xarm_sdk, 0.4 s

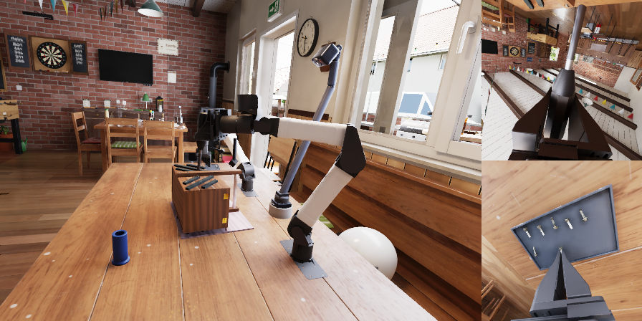R 199 -738 16, -2 -9 -100, 25 97 -9, 1. L 366 62 342, 78 -62 -9, 62 79 -2, 34. Camera 474 923 483, -28 -93 -24, -96 27 7
right.set_servo_cartesian([199.3, -737.8, 15.9, -175.0, 0.3, 165.8])
right.set_gripper_position(16)
left.set_servo_cartesian([366.0, 61.8, 342.3, -170.1, 84.9, 151.7])
left.set_gripper_position(387)

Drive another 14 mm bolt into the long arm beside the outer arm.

right.set_servo_cartesian([213.3, -731.0, 46.5, -175.2, 2.0, 163.5])
right.set_gripper_position(0)
left.set_servo_cartesian([346.8, 54.4, 375.0, -204.6, 87.1, 110.6])
left.set_gripper_position(258)
